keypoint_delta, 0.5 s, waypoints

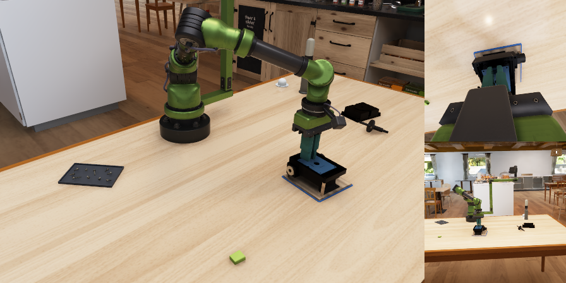R 253 482 815, 0 100 1, 83 0 55, 9. Camera 553, 0 48 88, 100 0 0

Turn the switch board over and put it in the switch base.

R501513501504500502496500497
